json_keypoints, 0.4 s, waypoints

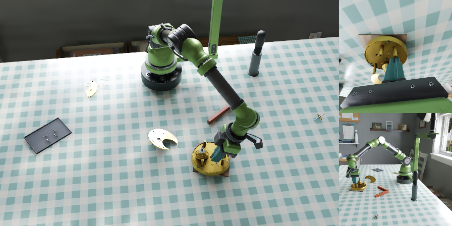R 467 140 820, -2 -36 -93, 100 -8 1, 2. Camera 1229 -98 1974, -64 7 -76, 11 99 0
{"arm": {"points": [469.7, 183.7, 932.1, 456.1, 141.4, 820.1, 478.0, 139.6, 820.3]}}

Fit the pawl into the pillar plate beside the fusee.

{"arm": {"points": [469.5, 182.7, 931.3, 448.4, 141.0, 819.3, 485.3, 138.0, 819.5]}}
